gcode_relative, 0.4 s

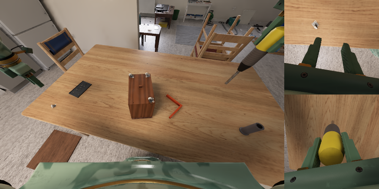R 446 -388 441, -1 9 -100, 99 13 0, 37. L 481 542 226, -1 2 -100, -41 -91 -2, 39. Base. Head 0 54. Camera 146 0 587, 59 0 -81, 0 -100 0

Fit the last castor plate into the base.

T1 G91 G1 X0.0 Y0.0 Z0.0 A0.0 B0.0 C0.0 S0.0
T2 G91 G1 X-5.5 Y39.3 Z-83.9 A-0.6 B0.0 C-5.0 S39.5
